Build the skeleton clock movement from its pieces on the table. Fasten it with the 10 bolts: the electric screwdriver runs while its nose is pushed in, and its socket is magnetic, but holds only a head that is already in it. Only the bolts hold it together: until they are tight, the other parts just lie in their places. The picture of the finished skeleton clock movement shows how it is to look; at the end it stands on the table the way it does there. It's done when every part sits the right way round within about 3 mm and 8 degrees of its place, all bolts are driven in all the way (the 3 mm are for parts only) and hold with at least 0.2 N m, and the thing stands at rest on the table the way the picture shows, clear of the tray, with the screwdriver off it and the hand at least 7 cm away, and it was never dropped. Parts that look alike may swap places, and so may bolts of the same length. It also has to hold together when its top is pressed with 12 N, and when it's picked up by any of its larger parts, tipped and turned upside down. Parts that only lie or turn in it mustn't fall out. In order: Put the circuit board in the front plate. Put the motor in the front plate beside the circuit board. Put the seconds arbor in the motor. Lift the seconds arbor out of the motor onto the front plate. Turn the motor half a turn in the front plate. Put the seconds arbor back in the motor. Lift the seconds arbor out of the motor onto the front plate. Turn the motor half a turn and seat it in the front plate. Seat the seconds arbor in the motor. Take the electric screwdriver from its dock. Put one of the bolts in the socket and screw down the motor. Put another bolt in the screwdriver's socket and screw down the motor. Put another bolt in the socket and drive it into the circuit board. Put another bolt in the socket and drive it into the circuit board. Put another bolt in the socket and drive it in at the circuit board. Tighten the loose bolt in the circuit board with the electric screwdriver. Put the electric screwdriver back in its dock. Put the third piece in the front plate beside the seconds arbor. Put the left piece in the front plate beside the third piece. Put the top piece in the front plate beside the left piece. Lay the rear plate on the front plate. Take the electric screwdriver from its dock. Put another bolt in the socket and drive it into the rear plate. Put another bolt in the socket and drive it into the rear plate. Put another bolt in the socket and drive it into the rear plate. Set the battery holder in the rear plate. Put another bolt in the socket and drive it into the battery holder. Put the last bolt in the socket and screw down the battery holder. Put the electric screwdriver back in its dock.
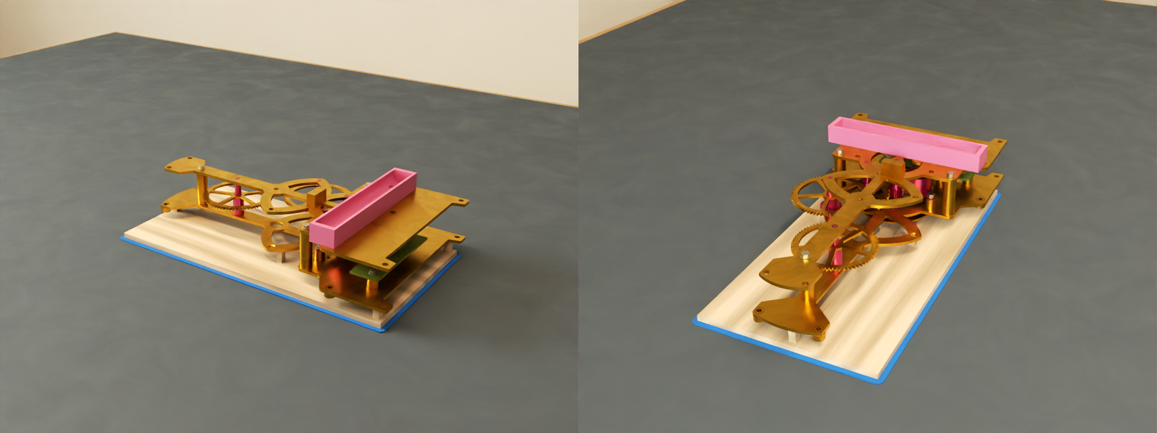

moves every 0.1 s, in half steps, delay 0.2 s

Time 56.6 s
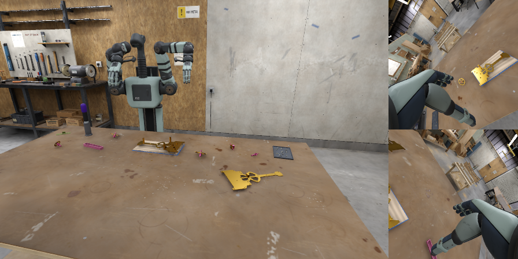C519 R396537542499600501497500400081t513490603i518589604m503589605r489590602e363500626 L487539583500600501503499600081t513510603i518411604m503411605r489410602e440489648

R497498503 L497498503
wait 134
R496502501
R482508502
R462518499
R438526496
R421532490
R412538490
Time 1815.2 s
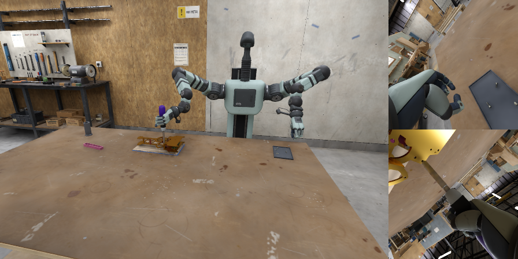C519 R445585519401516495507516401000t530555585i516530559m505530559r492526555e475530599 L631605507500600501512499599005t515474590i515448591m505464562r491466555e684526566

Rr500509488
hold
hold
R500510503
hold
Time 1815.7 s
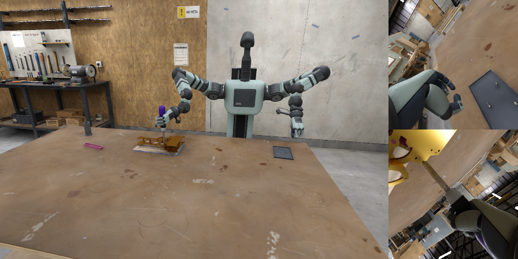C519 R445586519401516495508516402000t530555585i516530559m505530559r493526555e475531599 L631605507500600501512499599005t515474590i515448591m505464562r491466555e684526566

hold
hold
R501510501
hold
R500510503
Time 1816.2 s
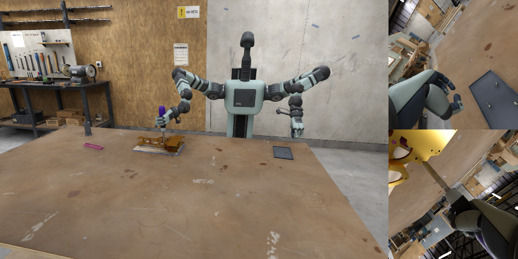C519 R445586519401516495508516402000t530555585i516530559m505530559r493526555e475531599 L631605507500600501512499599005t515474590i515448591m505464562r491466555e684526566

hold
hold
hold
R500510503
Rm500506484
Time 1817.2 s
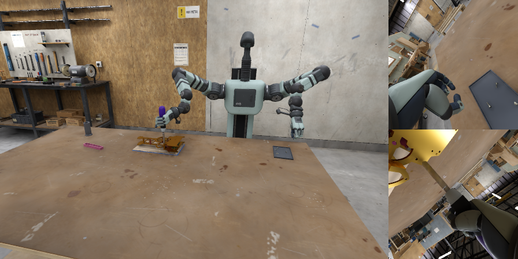C519 R445586519401517495508516402000t530555585i516530559m504530559r493526555e475531599 L631605507500600501512499599005t515474590i515448591m505464562r491466555e684526566

R500510503
Rm501506485
R500512503r499509488
hold
hold
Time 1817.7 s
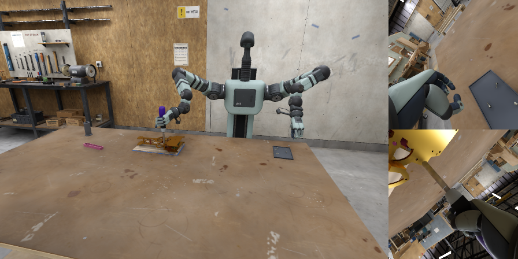C519 R445586519401516495508516402000t530555585i516530559m504530559r493526555e475531599 L631605507500600501512499599005t515474590i515448591m505464562r491466555e684526566

R500510503
hold
hold
hold
R500512503
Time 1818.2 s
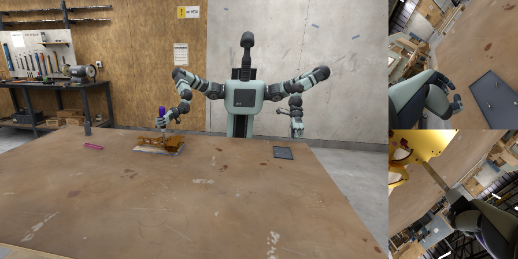C519 R445586519402516495508515402000t530555585i516530560m505529559r492526556e475531599 L631605507500600501512499599005t515474590i515448591m505464562r491466555e684526566

hold
Rr500509487
hold
Rm501507486
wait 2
Re750376349
hold
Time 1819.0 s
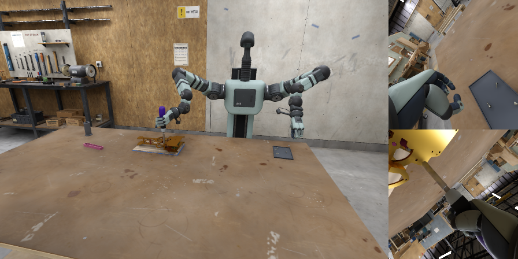C519 R445587518402517495508515401000t530555585i516530560m505529559r492526555e475531599 L631605508500600501512499599005t515474590i515448591m505464562r491466555e684526566

R490510513
Rm501508487
R493516504
R497516509
R499514510
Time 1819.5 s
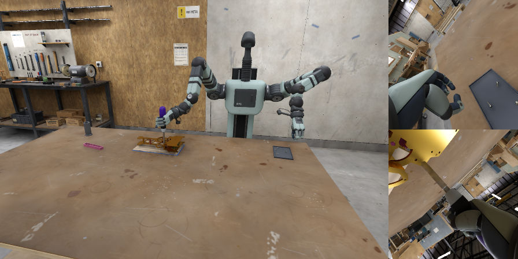C519 R445586518401516495508516402000t530555585i516530559m505529558r492526555e506514581 L632606507500600501512499599005t515474590i515448591m505464562r491466555e684526566

R500510503
Ri503508487m501508488
R500512503
hold
hold
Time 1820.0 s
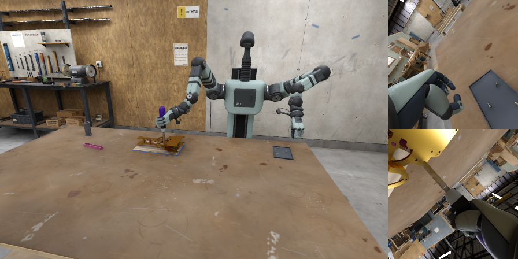C519 R445586519401516495507515401000t530555585i517530559m505529558r492526555e506514581 L631605507500600501512499599005t515474590i515448591m505464562r491466555e684526566

R499512504t498503499
hold
hold
Ri502507487m500508489
hold
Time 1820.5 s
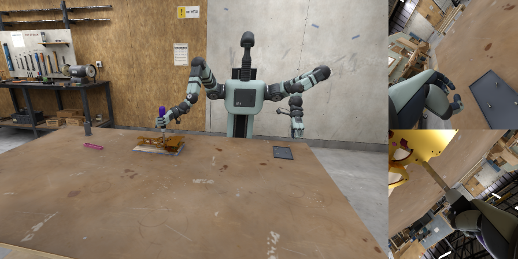C519 R445586519401516495507515401000t530555586i516530559m505529559r492526555e506514581 L631605507500600501512499599005t515474590i515448591m505464562r491466555e684526566

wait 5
Ri501508487
hold
hold
Rt498503497
hold
hold
hold
hold
Rt499502499
Ri502507487r500509488
hold
hold
hold
Rt499502499
hold
hold
Rt498502500
hold
hold
hold
Rt499503498
hold
hold
hold
hold
Rt498504498
hold
hold
Rm501508489
hold
hold
hold
R500510503501500501500
Rm500507488
R499512504
hold
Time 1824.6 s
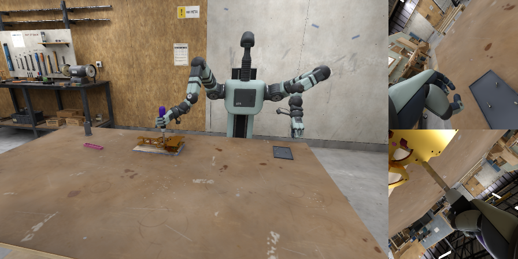C519 R445586519401516495507515401000t530555586i516530559m505530559r492526555e506514580 L631605507500600501512499599005t515474590i515448591m505464562r491466555e684526566

hold
hold
Ri502508487
hold
Rm501507487
hold
hold
hold
hold
hold
hold
Rm501506486
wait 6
Rt499503497
R500500506 L496500501
R500482506 L494504503500498503500
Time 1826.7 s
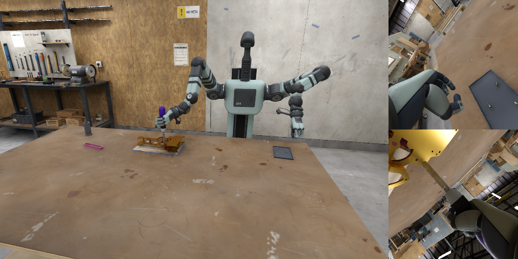C519 R445586519401516495508515401000t530555585i517530559m505530559r492526555e506514581 L631605507500600501512499599005t515474590i515448591m505464562r491466555e684526566

R500456506 L493506504499496504500
R501424504 L493508507497496506500
R524422501498490493500t499503499m500506486 L490508510499496507500
R554446496495478482500r499509488 L490510507499494507500
R575476489492468473500e484466565 L486512503497494509500
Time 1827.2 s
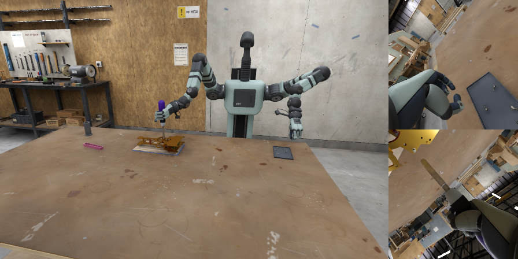C519 R446574519402517492510515402000t531555584i517530559m505530559r493526555e509506589 L629607508496600500509500600005t515474590i515448591m505464562r491466555e684527565

R583498483491464469500t498503499 L485514505497494509500
R589506483489462468500 L486516506499494507500
R590506481491460466500m500506485e456504546 L486514506499494507500
R590506484491460466500 L487514504499494510500
R589508486491460466500 L489514506497494509500
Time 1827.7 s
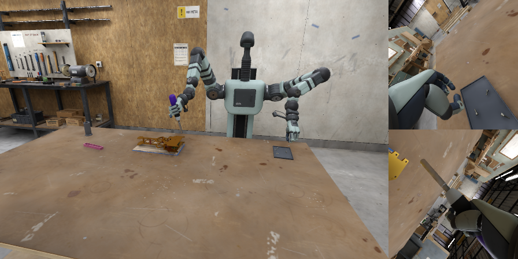C519 R471573512420542457547498412000t531555586i517530559m504530559r492526555e503500604 L625612509488599498502502600005t515474590i515448591m505464562r491466555e683529563

R589506486489460468500i502508488 L489512506497494509500
R590502481489460468500 L489512506499494507500
R590504478491458466500 L489512506499494507500
R587510478491458466500e444552483 L489512506497494509500
R586512483491460466500m501508487 L487514507497494509500
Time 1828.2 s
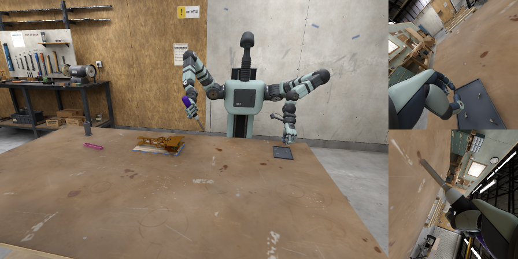C519 R494575507452554431570476432000t531555586i517530559m504529558r492526555e491507608 L622615510482598496497504600005t515474590i515448591m505464562r491466555e682531561

R589510483491460466500 L489514506499494507500
R590510481491460466500 L490514504499496507500
R590512481491460466500i501508488 L494516503500496506500
R590512481491460466500m500508488 L499518504499498504500
R590510478491460466500 L499518504
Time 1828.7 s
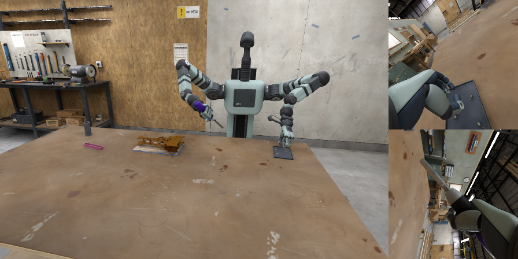C519 R519579500496555416578449463000t531555586i517530559m505529558r492526555e481521599 L618619511476597494492504600005t515474590i515448591m505464562r491466555e680534558

R582508479492464470500t497503499 L499516504
R568506482492470476500 L500514503
R549506489495478482500t497503498 L501508501
R535502495496484487500 L500504503
R523500500497490492500m500508489 L501502504
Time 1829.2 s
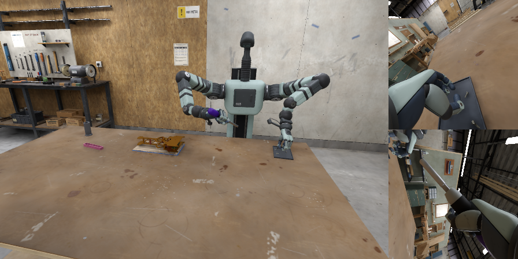C519 R539581494533545417570430490000t529555586i516530559m505529558r492526555e483537583 L618623511475597493492505600005t515474590i515448591m505464562r491466555e680536557

hold
L500500503
hold
hold
R500498503501500501500i502508488
hold
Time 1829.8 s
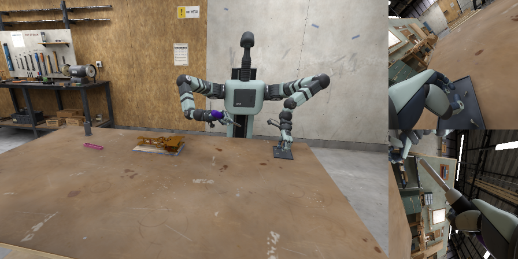C519 R542581494538542418568427494000t529555585i516530559m505529558r492526555e484540580 L618624511475597493492505600005t515474590i515448591m505464562r491466555e680537556

hold
Rt499501500
hold
Rm500508489
Rt499501499
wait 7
Rm500508490
hold
hold
hold
hold
hold
hold
Rm501508489
L501498501500498500500
L494504500
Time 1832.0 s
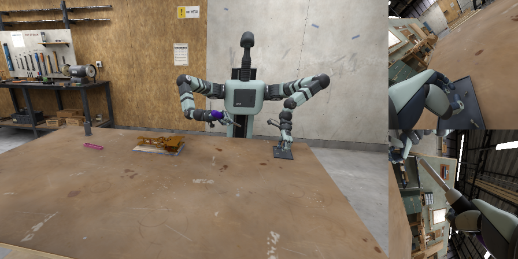C519 R542581494538543418568427494000t530554586i517530559m505529559r492526555e484539580 L618624511475597493492505600005t515474590i515448591m505464562r491466555e680537556

L484510502500498500500
L483518503500496500500
Rm500508489 L487524502
L494518503
hold
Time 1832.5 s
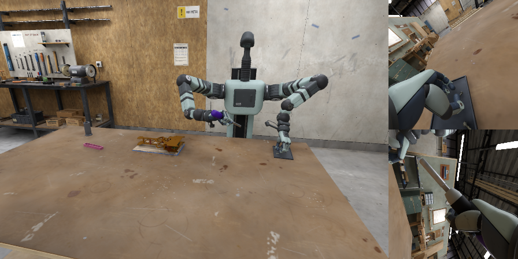C519 R542581494538543418568427494000t530554586i517530559m505529559r492526555e484539580 L615628511475597493489504599005t515474590i515448591m505464562r491466555e675538553

hold
hold
hold
L500502503
Rm500508489 L500504503
Rr500509488 L501504501
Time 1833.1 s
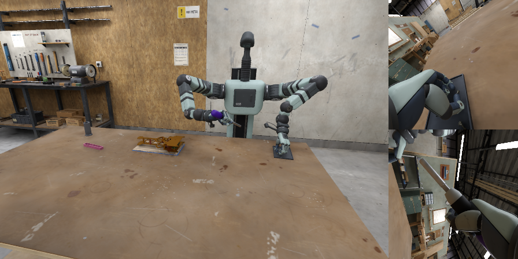C519 R542581494538543418568427494000t530554586i517530559m505529559r492526555e484539580 L615629511475597493489504599005t515474590i515448591m505464562r491466555e675539552

L501502501
L501502501
hold
L500502503
hold
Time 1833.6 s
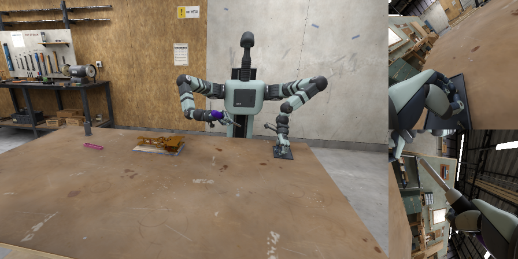C519 R542581494538543418568427494000t530554586i517530559m505529559r493526555e484539580 L615630511475597493489505599005t515473590i515448591m505464562r491466555e675539552

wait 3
Rr499509488 Lt499500501
hold
Lt500497501i500502501
L501500501t500496501i500504501
Ri501508488 Li500505500
Lt500497500i501505500
Lt500497500i501505500
Li501505499
Lt499497500i500503499
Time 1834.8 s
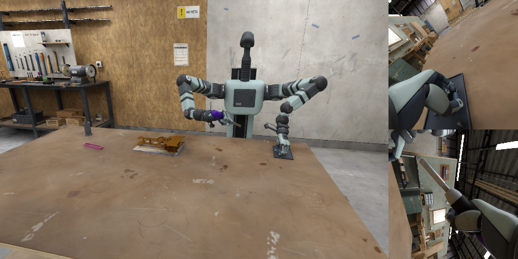C519 R542581494538543418568427494000t530554586i516530559m505529559r492526555e484539580 L615630511475597493489504599000t515468590i516455592m505464562r491466555e675539552

Rt499502499 Lt500501500i500501500
Lt500499499i500503499m500500499
Lt500498498i500504498m500500497r500500497
L500498503t500497498
Rt498503499 Lt500495498i501505497m500500497
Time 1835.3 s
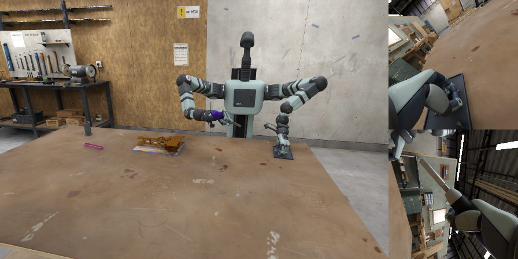C519 R542581494538543418568427494000t530554586i516530559m505529559r492526555e484539580 L615630511475597493489504599000t515468590i516457592m505464561r491466555e675539552

Lm500500497r500500498
Lr500500498
Lm500500497r500500498
Lt501494497i501506496r500500498
Rt498503498i502508488 L501496501t501492496i502508495m500500498r500499498
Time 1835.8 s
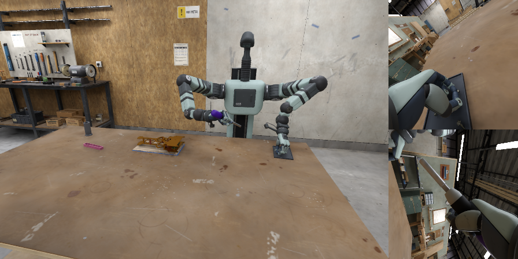C519 R542581494538543418568427494000t529554586i516530559m505529559r492526555e484539580 L615630511475597493489504599000t515468590i516457592m505464557r492466551e675539552

L501494501t501491496m500499499
L501494501t501491495i502509494
Rt499501499 L500492503t501490495
Lt501490494i502510493
Lt501489494m500500499r500499499
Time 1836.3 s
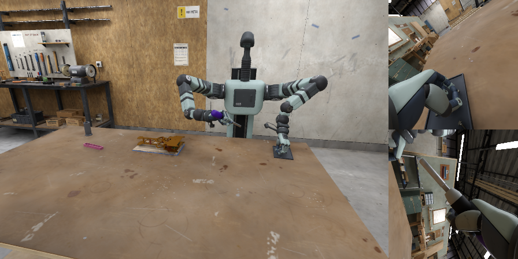C519 R542581494538543418568427494000t529554586i517530559m505529559r492526555e484539580 L615629511475597493489505599000t515467590i516457592m506463555r491465549e675538552

Rm500508488 Lt502489493i503511492
Rt499501500 Lt502488493i502512492
Li503512491m500500499r500500499
hold
hold
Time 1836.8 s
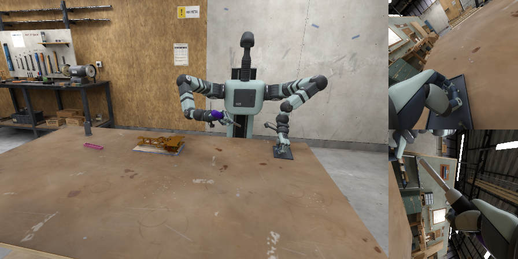C519 R542581494538543418568427494000t530553586i517530559m505529559r492526555e484539580 L615629511475597493489504599000t515467590i516457592m506463553r491464547e675538552

hold
hold
Rm500508489
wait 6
L501498501
R507498501 L501490501
R516502501 L501480501
R523504502 L501476504501498504500t502488492
R528506502 L500480506504496510500
R537510502 L502484507506494514500
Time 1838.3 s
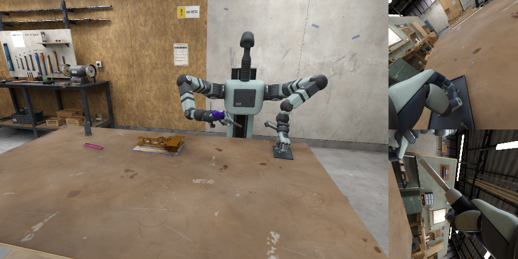C519 R545582494538543418568427494000t530553586i517530559m504529559r492526555e485540579 L615625511474596493489504599000t515467590i516457592m506463553r491464547e676536554

R542512502 L503486508507494515500
R547514503 L503486511507494518500
R552516506 L502486513509492520500
R554516505 L502486513510492521500
R552516500 L502486510510492521500
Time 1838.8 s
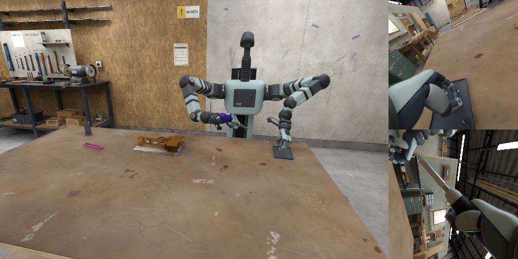C519 R557586494538543418568427494000t530553586i517530559m504529559r492526555e491542573 L615622514460592498483494598000t515467590i516457592m506463553r491464547e683537559

R554516499 L502486510510492521500
R554518499 L500486511510492521500
R554520499503498500500 L499486513510492521500
R552518500 L499486513509490522500
R551514502 L502486513509490520500
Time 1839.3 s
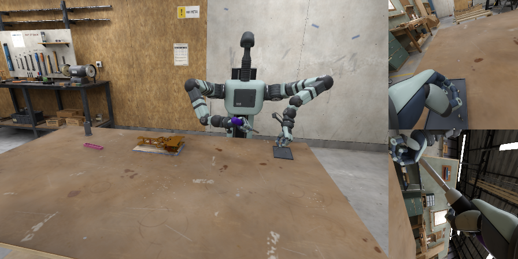C519 R572592493539543419568427494000t530553586i517530559m504529559r492526555e500546566 L615618516443582503478481595000t515467590i516457592m506463553r491464547e692540565

R551514502 L502486513509492520500
R548514502 L500486511509494520500
R542514502 L500490508507494518500
R535510504r500509489 L500492508506494514500
R527508507 L499494510506494511500
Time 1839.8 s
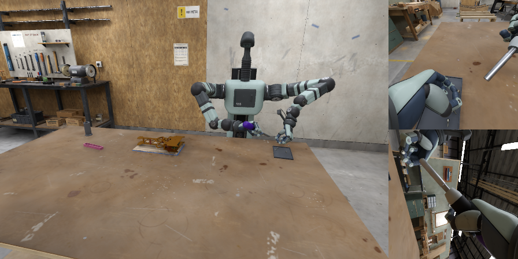C519 R584596492539544419568427494000t530553586i517530559m504529559r492526555e508550561 L615615519429571505475469592000t515467590i516457592m506463553r491464547e698544571

R519508510 L499494507504496510500
R513506510 L497494506504498507500
R510504510 L497494506503498506500
R507504510 L497494503501498504500
hold
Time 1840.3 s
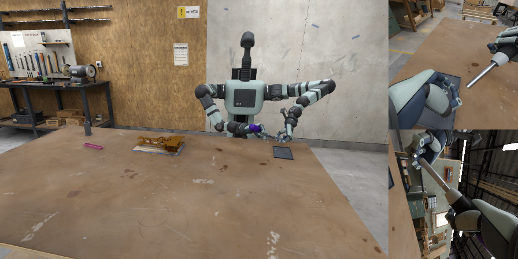C519 R590599493539543419568427494000t530553586i517530559m504529559r493526555e512553559 L615613520423563505475462589000t515467590i516457592m506463553r491464547e700546573

hold
Rr499509488
hold
hold
Rm501508490
hold
hold
hold
hold
Rm500508489
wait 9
Ri501508488m500508489
hold
hold
Rr500509487
Rt499502499
hold
hold
Rt499503499
R500496503t499503498
R504498501
R507500498t498503498
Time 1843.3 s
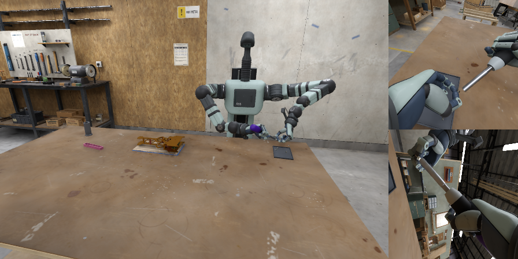C519 R591600494539543419568427494000t530554586i516530559m505529559r493526555e513553559 L614613520422562505475462589000t515467590i516457592m506463553r491464547e700546573

R507500501
R504500504r499509488
R503500506t498503498
R501500504
R501500504
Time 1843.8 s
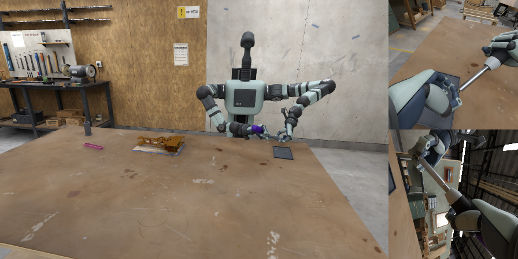C519 R593600493539543419568427494000t529554586i516530559m505529559r492526555e514554558 L614613520422562505475461589000t515467590i516457592m506463553r491464547e700546573

R500498506t498504498e494508500
Ri502508488 Le500506497
R497498506 L497496503
R496498504t499503499
R496496504t500501500
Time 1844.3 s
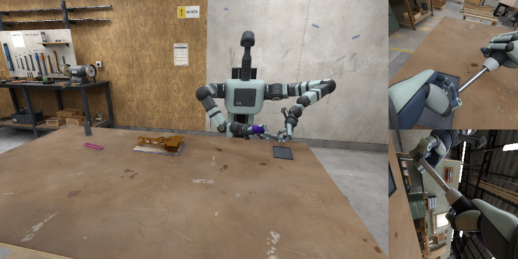C519 R594601494539544419568427494000t529555586i516530559m505529559r492526555e513555558 L614613520422562505475462589000t515467590i516457592m506463553r491464547e701547573

R496500504
R496502501t499501499
R497500500
R499498499
R501496499
